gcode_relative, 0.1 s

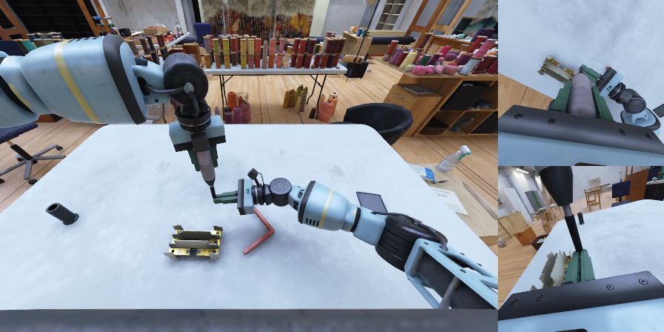R 485 104 134, -1 99 -17, 100 1 0, 3. L 485 113 297, 0 1 -100, 32 -95 -1, 36. Base. Head 0 45. Camera 171 0 603, 71 0 -71, 0 -100 0

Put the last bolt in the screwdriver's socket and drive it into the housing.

T1 G91 G1 X0.0 Y0.0 Z0.0 A0.0 B0.0 C0.0 S16.6
T2 G91 G1 X0.0 Y0.0 Z0.0 A0.0 B0.0 C0.0 S0.3
